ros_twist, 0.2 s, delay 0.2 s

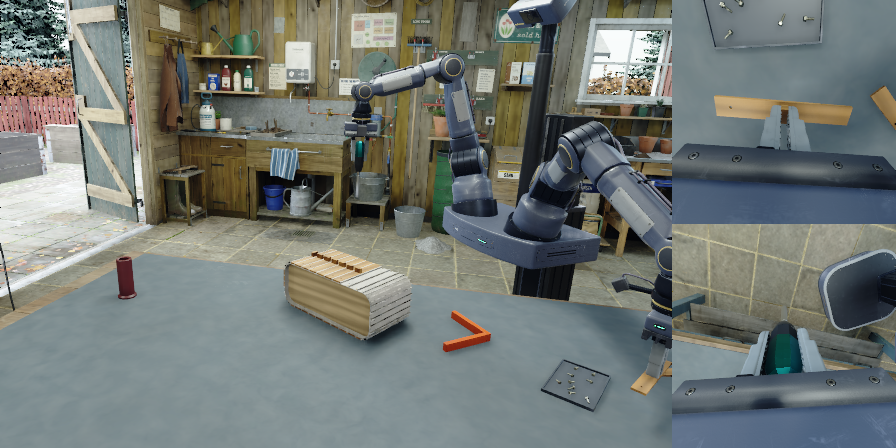R 454 -301 337, 1 0 -100, -96 28 -1, 31. L 281 712 81, 0 -2 -100, -94 -35 0, 7. Base. Camera 1131 1214 567, -35 -89 -28, -93 36 3

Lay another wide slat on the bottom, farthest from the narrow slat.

right_twist: {linear: {x: 0.000, y: 0.000, z: 0.000}, angular: {x: 0.00, y: 0.00, z: 0.00}}
right_gripper: {position: 0.000}
left_twist: {linear: {x: 0.145, y: -0.176, z: 0.056}, angular: {x: -0.06, y: -0.03, z: 0.04}}
left_gripper: {position: 0.000}
cmd_vel: {linear: {x: 0.000, y: 0.000}, angular: {z: 0.00}}
